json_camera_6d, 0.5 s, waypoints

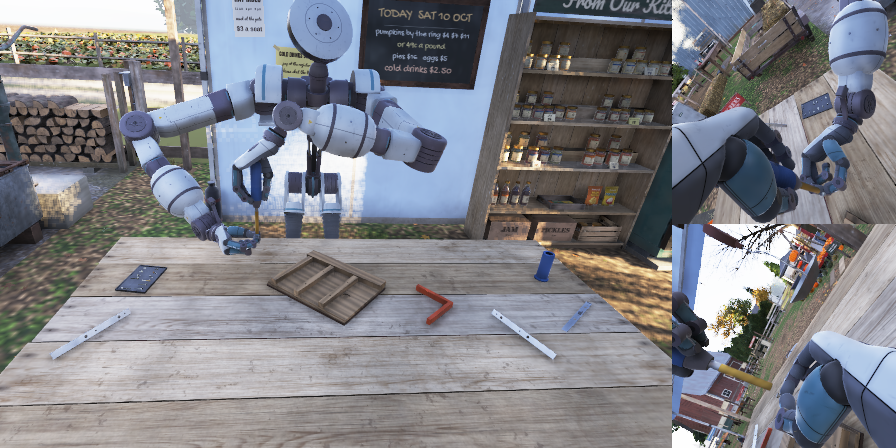R -238 53 1232, 100 1 -10, -9 53 -85, 0, tips 24 50 133, 28 65 135, 9 55 82. L -241 -82 1163, 6 94 33, 95 -15 26, 22, tips 20 -30 153, 34 -73 154, 9 -72 155. Base. Camera 750, 5 -90 -43
{"right": {"position": [-0.238, 0.053, 1.232], "rotation": [-0.041, -0.850, -0.525, -0.089, 0.527, -0.845], "gripper": 0.000, "thumb": [0.024, 0.050, 0.133], "index": [0.028, 0.065, 0.135], "middle": [0.009, 0.055, 0.082]}, "left": {"position": [-0.241, -0.082, 1.163], "rotation": [-0.292, -0.301, 0.908, 0.955, -0.150, 0.257], "gripper": 0.022, "thumb": [0.020, -0.030, 0.153], "index": [0.034, -0.073, 0.154], "middle": [0.009, -0.072, 0.155]}, "base": [0.000, 0.000, 0.000]}

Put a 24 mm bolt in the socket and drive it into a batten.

{"right": {"position": [-0.238, 0.053, 1.232], "rotation": [-0.041, -0.850, -0.525, -0.089, 0.526, -0.846], "gripper": 0.000, "thumb": [0.024, 0.052, 0.132], "index": [0.029, 0.063, 0.134], "middle": [0.009, 0.054, 0.083]}, "left": {"position": [-0.238, -0.082, 1.170], "rotation": [-0.292, -0.301, 0.908, 0.955, -0.150, 0.257], "gripper": 0.008, "thumb": [0.022, -0.056, 0.146], "index": [0.031, -0.060, 0.148], "middle": [0.008, -0.059, 0.149]}, "base": [0.001, 0.000, 0.000]}
